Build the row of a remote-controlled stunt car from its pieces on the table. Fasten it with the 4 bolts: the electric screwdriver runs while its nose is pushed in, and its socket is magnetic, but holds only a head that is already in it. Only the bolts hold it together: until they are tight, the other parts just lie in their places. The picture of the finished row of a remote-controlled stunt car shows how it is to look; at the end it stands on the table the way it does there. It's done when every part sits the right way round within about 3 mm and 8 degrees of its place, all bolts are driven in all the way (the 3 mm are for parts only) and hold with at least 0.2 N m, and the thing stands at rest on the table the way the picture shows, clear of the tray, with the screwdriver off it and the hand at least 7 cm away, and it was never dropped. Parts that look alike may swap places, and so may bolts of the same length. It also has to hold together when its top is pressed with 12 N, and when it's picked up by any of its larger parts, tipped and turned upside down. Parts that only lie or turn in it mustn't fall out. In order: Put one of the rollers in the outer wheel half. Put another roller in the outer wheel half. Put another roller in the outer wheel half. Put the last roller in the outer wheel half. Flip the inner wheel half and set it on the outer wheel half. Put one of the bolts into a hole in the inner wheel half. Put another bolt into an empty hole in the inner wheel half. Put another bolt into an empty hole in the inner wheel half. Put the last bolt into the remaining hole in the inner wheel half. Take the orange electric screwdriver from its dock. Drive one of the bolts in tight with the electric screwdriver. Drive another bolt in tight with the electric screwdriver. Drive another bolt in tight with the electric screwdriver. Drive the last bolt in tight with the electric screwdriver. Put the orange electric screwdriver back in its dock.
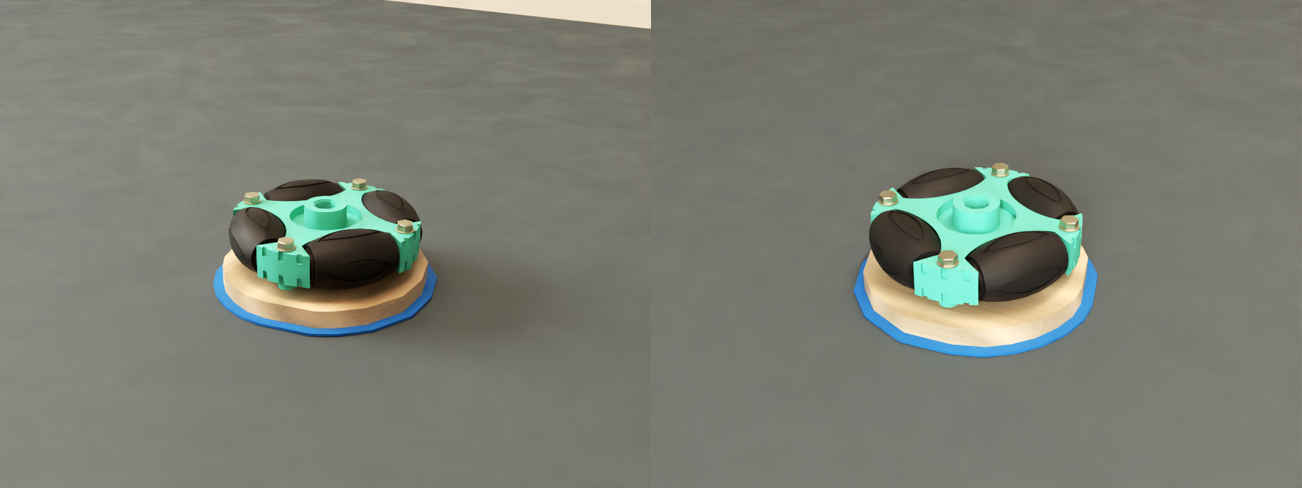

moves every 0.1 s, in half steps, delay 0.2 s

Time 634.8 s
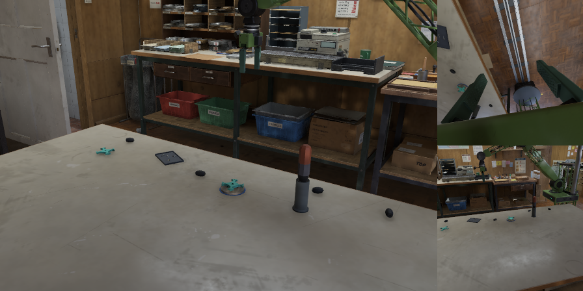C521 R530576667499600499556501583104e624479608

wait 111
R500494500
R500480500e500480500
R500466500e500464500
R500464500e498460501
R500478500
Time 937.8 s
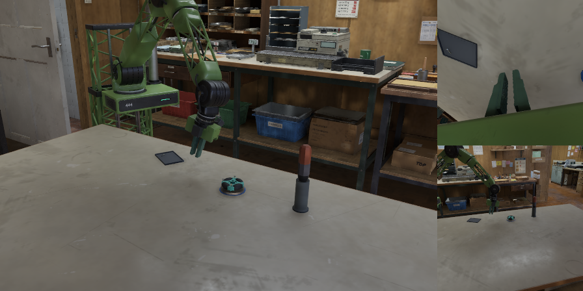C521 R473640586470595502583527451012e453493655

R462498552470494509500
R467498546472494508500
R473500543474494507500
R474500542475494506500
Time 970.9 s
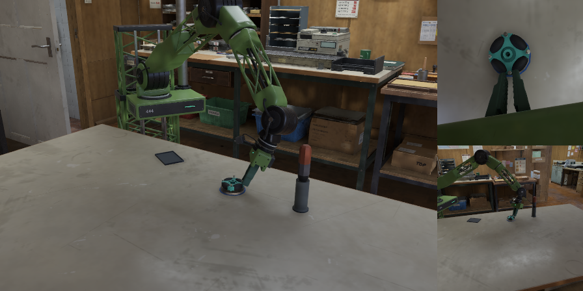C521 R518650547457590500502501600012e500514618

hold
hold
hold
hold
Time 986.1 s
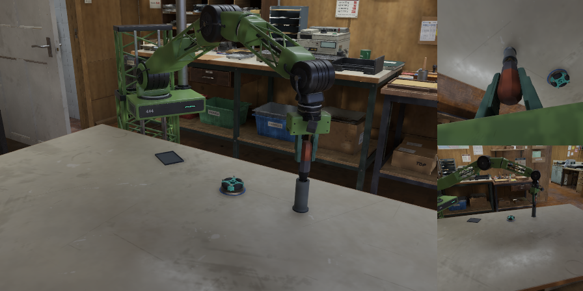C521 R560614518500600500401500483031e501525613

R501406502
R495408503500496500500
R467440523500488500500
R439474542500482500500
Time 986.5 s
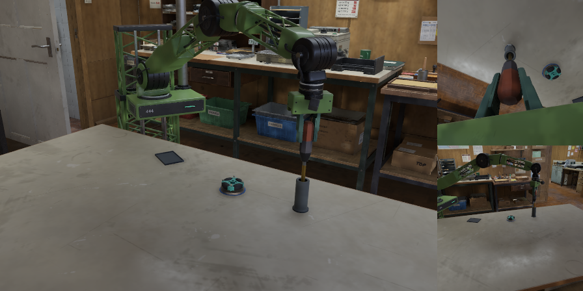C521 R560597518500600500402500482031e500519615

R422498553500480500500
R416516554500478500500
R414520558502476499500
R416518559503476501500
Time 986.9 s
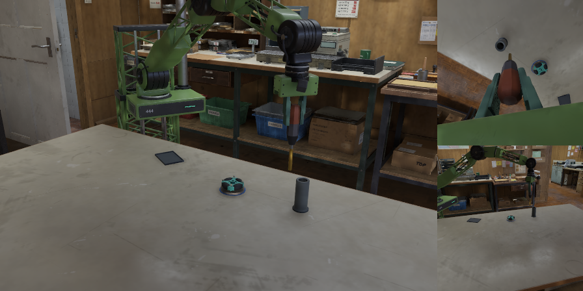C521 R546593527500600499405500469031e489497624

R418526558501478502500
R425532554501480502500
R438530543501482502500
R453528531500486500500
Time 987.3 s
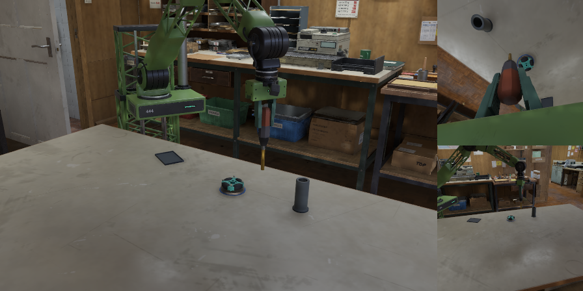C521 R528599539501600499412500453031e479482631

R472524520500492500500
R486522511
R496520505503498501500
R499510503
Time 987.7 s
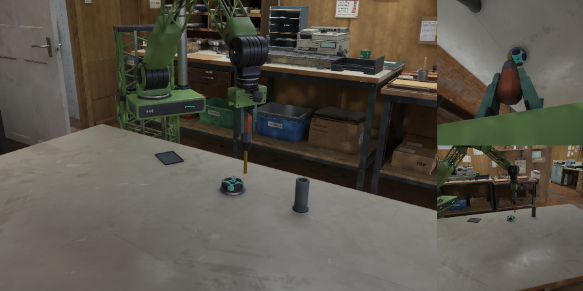C521 R518605545501600499416500445031e476480632

R500504500500500500500
hold
hold
hold
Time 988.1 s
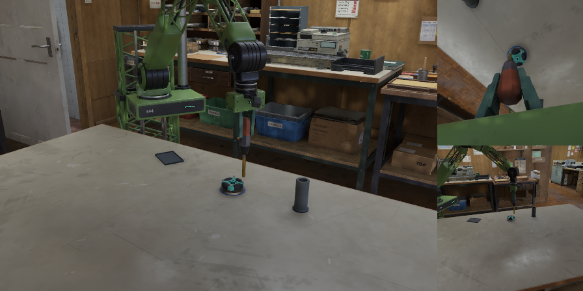C521 R518608546500600500417500445031e476481631

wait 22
R501498502
R500500504
R497504507
R495506508500502500500
R497508507
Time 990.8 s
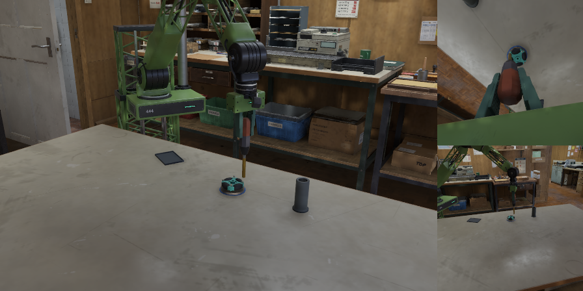C521 R518609547500600500417500445031e476480632

R498506504
R498506501
R498506501
R501506502
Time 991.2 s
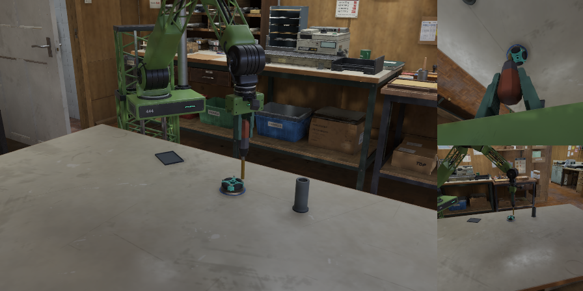C521 R517611547500600500416500446031e476481631

R500504500
R500502500
R500502500
R502500499
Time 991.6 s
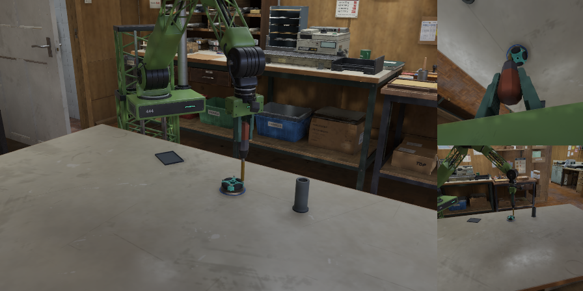C521 R517612547500600500416500446031e476481631

R502502499
R500502500
R500502500
R500504500
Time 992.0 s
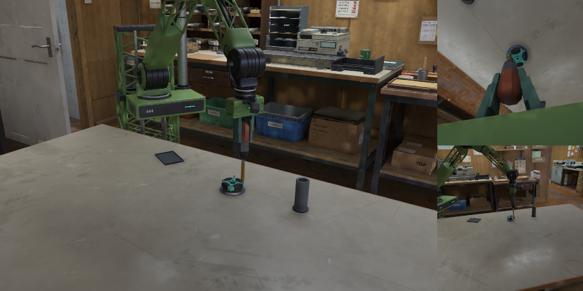C521 R518613547500600500416500446031e476482631

hold
R501506502
R501508502
R500508500
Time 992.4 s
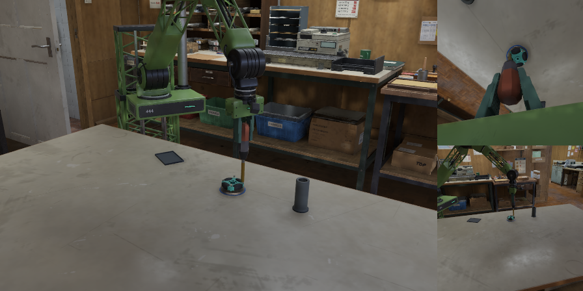C521 R518613547500600500416500446031e476482631

R500508500
R500510500
hold
hold
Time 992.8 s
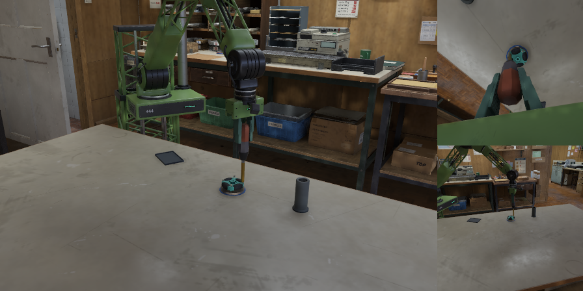C521 R518614547500600500416500446031e477482630

hold
hold
hold
hold
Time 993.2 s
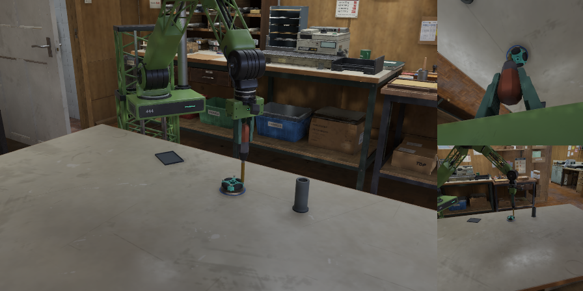C521 R518614547500600500416500446031e477482630

R500508500
R500510500
hold
hold
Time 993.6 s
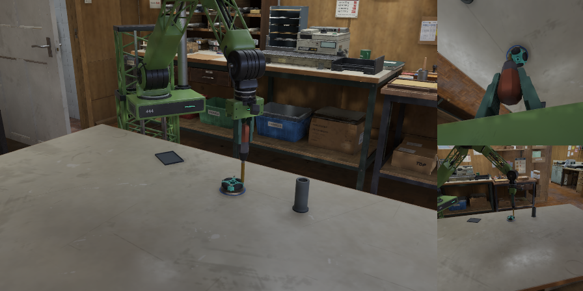C521 R518614547500600500416500445031e477482630

hold
hold
hold
hold
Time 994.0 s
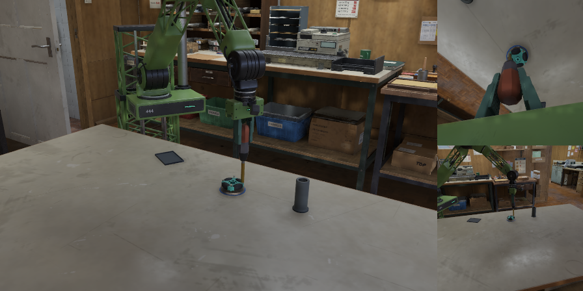C521 R518614547500600500416500445031e477482630

hold
hold
R500508500
hold
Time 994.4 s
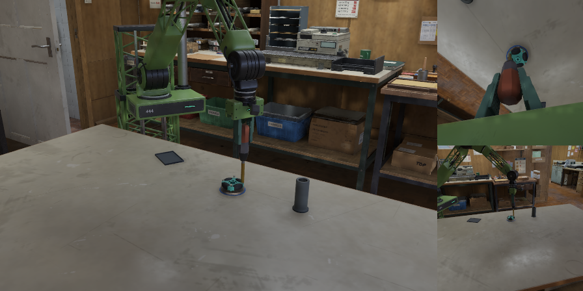C521 R518614547500600500416500445031e477482630

R500508500
hold
hold
R501508502
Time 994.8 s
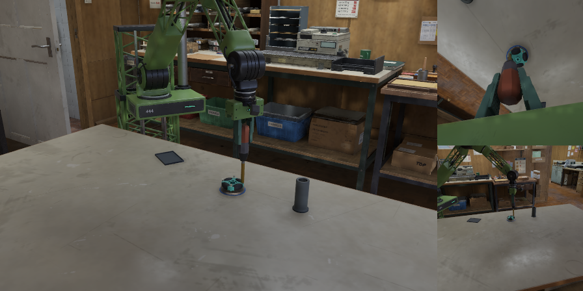C521 R517614547500600500416500445031e477482630

R501510502
hold
hold
hold
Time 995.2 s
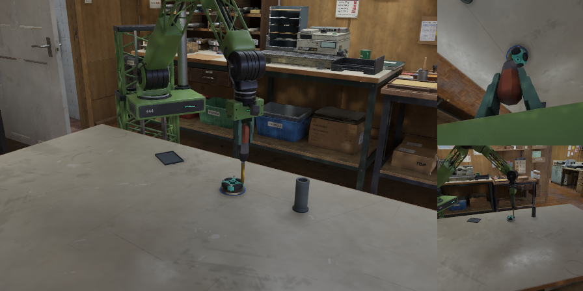C521 R518615547500600500416500446031e477482630

hold
hold
hold
hold
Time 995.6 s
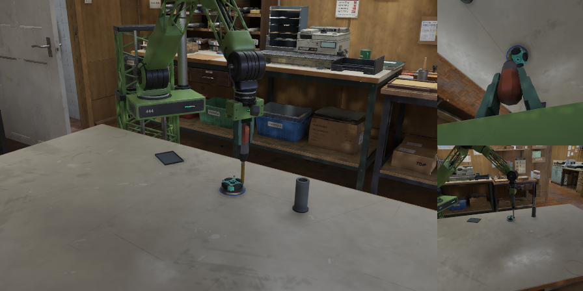C521 R518615547500600500416500446031e477482630

R500510500
hold
R501508502
hold
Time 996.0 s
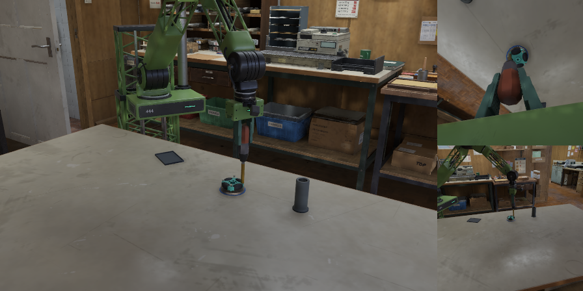C521 R518615547500600500416500446031e477483630

R501508502
hold
hold
hold
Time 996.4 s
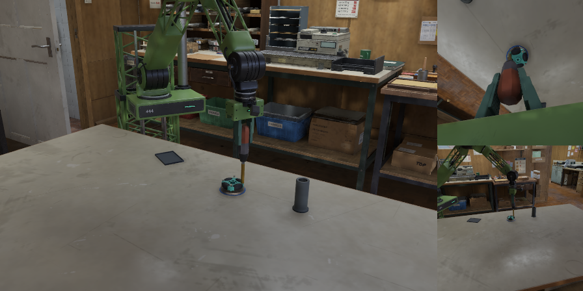C521 R518615547500600499416500445031e477482630

hold
hold
hold
R500508500
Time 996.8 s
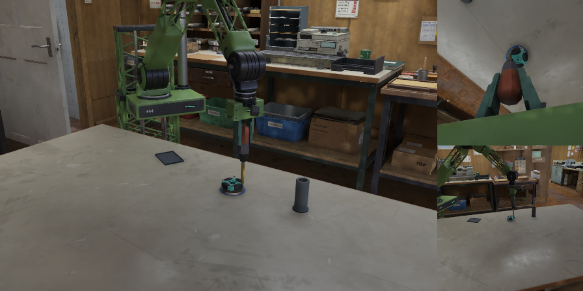C521 R518615547500600499416500445031e477482630

hold
hold
hold
hold
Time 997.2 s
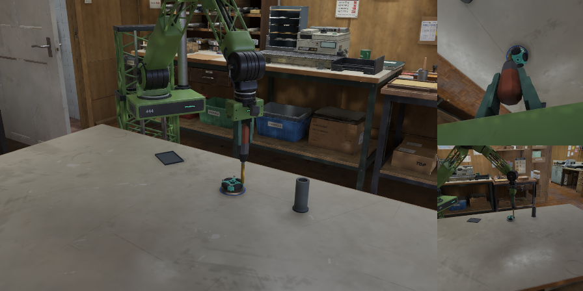C521 R517615547500600500416500446031e477483630

hold
hold
hold
R492506495505502492500
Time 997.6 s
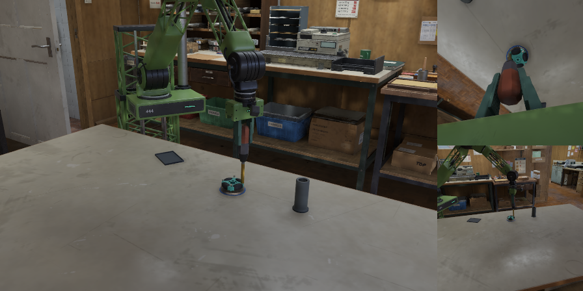C521 R517615547500600500416500446031e477483630

R483504487511502484500
R472504482517500478500
R470508481517500475500
R467512481518500472500
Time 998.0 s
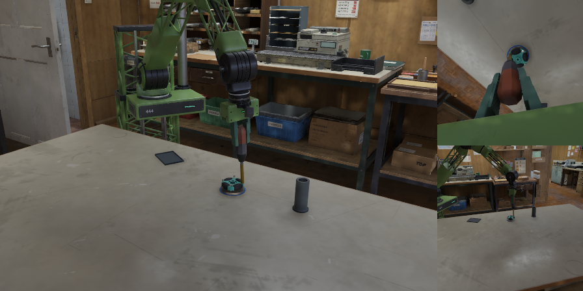C521 R514614545511599507417513446031e471484626

R468514480520500471500
R471516480520500471500
R474518481516500473500
R483514487510500482500
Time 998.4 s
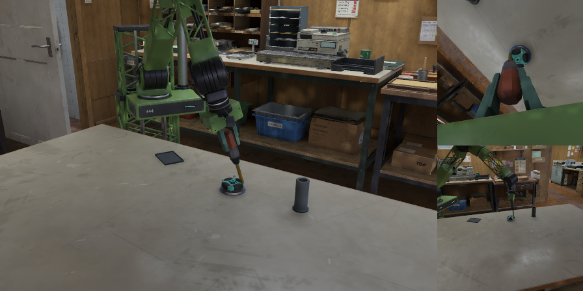C521 R507616541532592522422538450031e460490616

R493504493
R499496498
R499494498
R498492497499502498500
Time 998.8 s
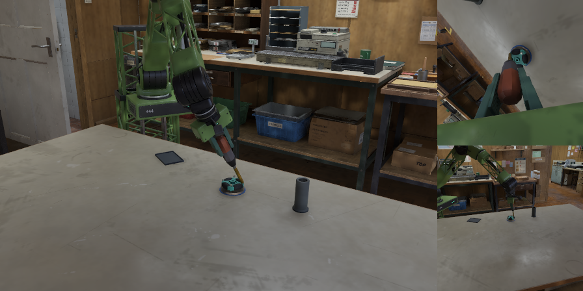C521 R505617539538589526426547452031e456494612

hold
hold
hold
hold
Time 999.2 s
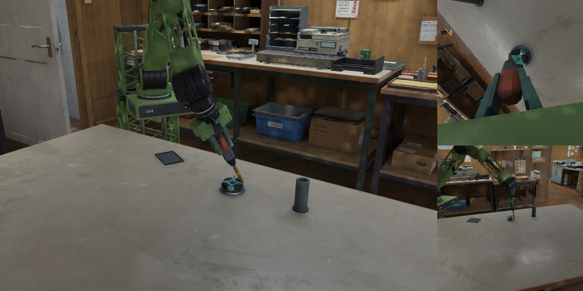C521 R505616538539588525426547452031e456493613

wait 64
R501494502
R502486503499500503500
R503476505495500508500
R505472508493500511500
R502472515489500516500
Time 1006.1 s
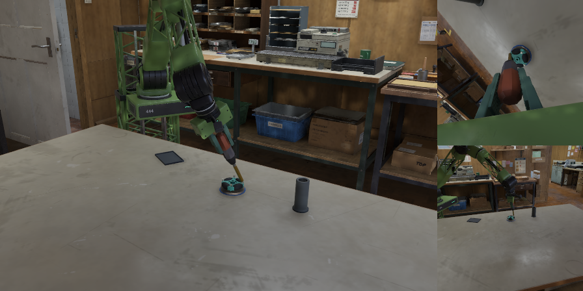C521 R505614539537590524424544452031e456491615

R497474521486500523500
R492480526482500528500
R495486526481500530500
R494490525483500529500
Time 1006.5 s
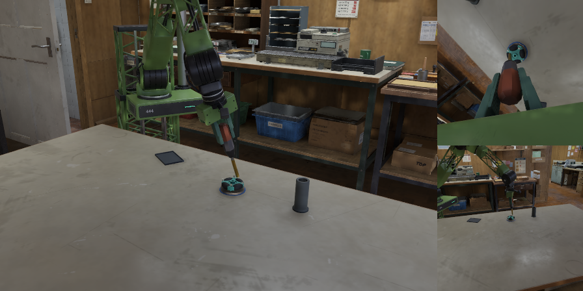C521 R505609543522597514419526448031e461482624

R493494523486498523500
R493496516489500516500
R495496510493500511500
R495498508495500508500
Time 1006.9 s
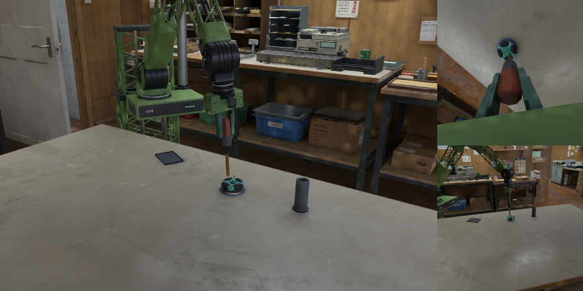C521 R503608548504600503416505446031e466476632

R497498507499500506500
R499498503499500503500
R500498500
hold
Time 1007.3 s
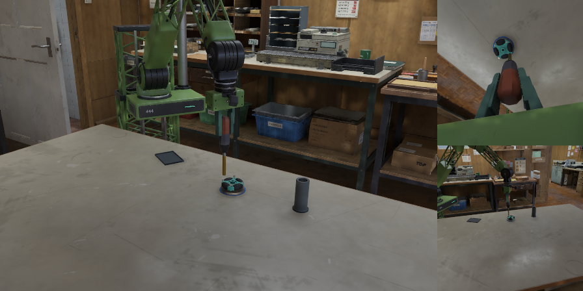C521 R503608549500600501416500446031e467475633

hold
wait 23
R499500503
R498504504
R497508507
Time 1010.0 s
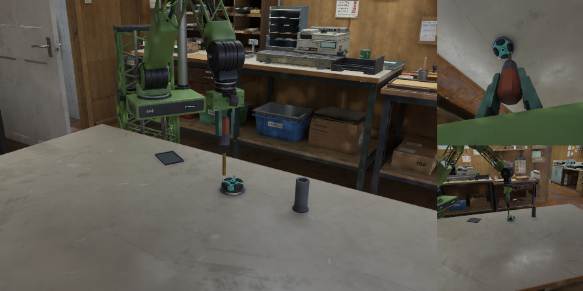C521 R502608549500600501416500446031e467475633

R497510507
R498508504
R499506503
R498504501
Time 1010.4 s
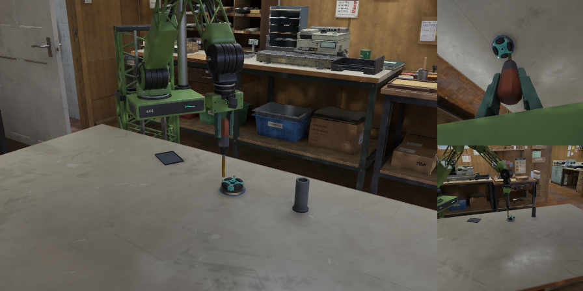C521 R502610550500600501416500446031e467475633

R500504500
R500504500
R500504500
R498502501
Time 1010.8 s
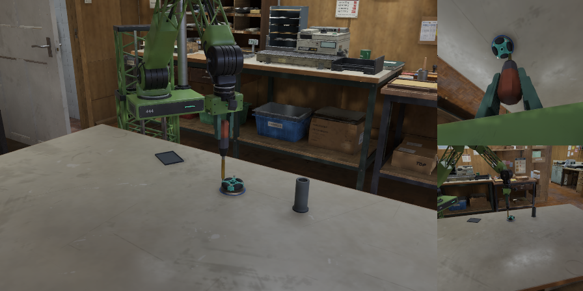C521 R502612550500600501416500446031e467476632

R500502500
R500504500
R500506500
R500506500
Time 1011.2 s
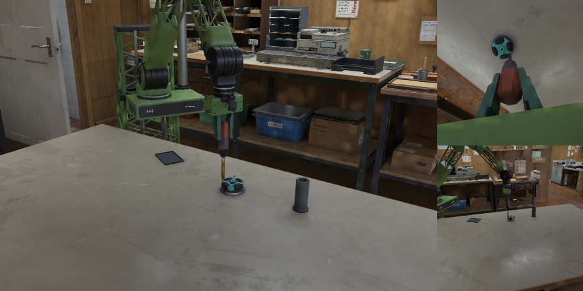C521 R502612550500600500416500446031e467476632

R500508500
R500510500
R500510500
hold
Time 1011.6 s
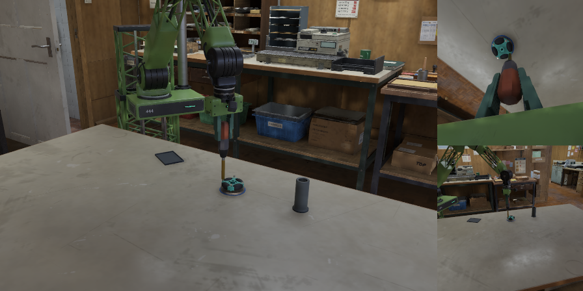C521 R502613550500600500416500446031e467476632

R500510500
R498510501
hold
R500508500
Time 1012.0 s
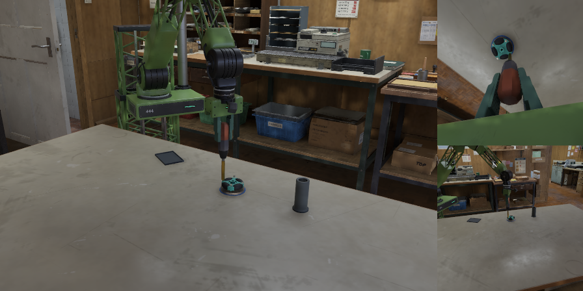C521 R502613550500600500416500446031e467476632

R500508500501500502500
hold
hold
hold
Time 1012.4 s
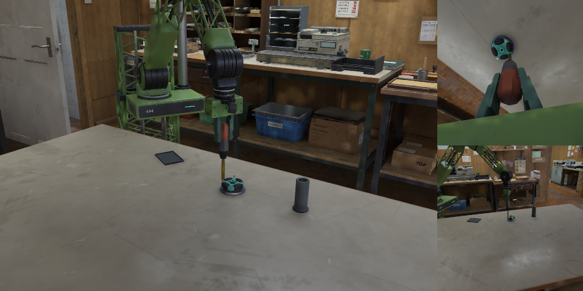C521 R502613550500600500416500446031e468476632

hold
R500508500
R500510500
hold
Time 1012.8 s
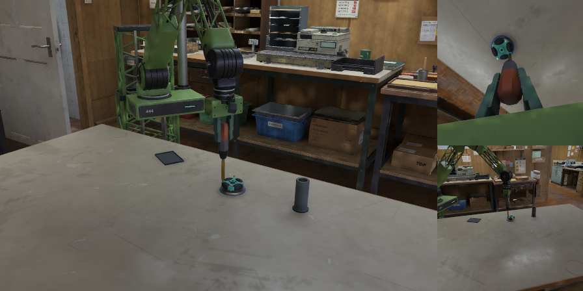C521 R502614550500600500416500446031e468477632

hold
hold
R501508502
hold
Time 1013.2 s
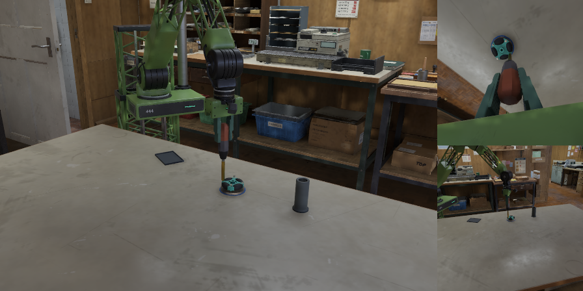C521 R502614550500600500416500446031e468477632

R500508500
hold
hold
R500508500
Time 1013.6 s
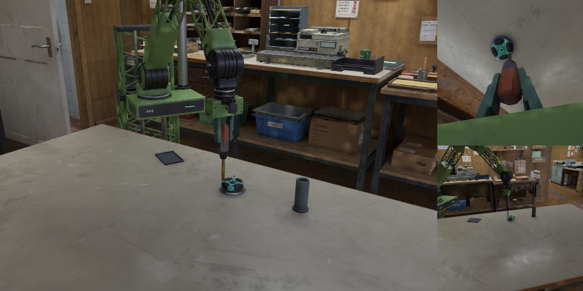C521 R502614550500600500416500446031e468477632

R500510500
hold
hold
hold
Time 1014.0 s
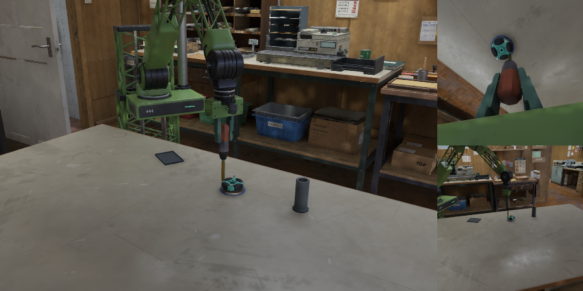C521 R502614550500600500416500446031e468477631

hold
hold
hold
hold
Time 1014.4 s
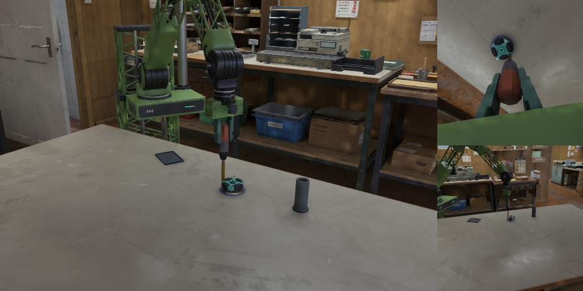C521 R502614550500600500416500446031e468477631

R500508500
R500510500
hold
hold
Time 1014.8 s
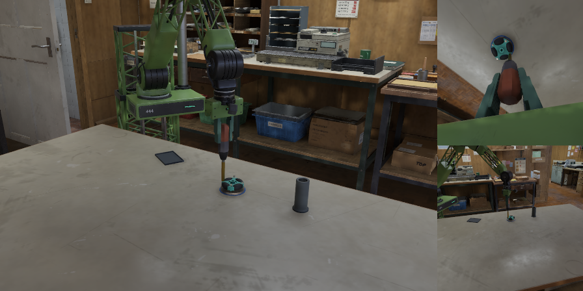C521 R502614550500600500416500446031e468477631

hold
hold
hold
R500510500
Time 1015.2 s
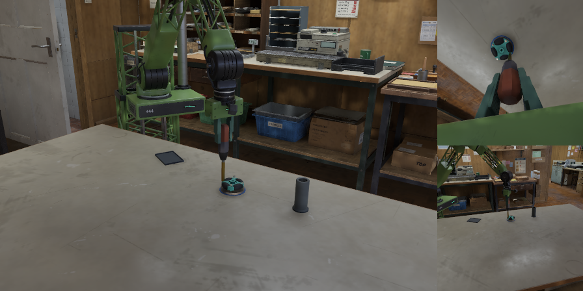C521 R502615550500600500416500446031e468477631

hold
hold
hold
hold
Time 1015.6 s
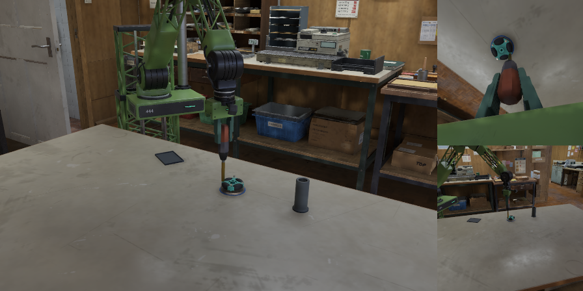C521 R502615550500600500416500446031e468477631

hold
hold
hold
hold
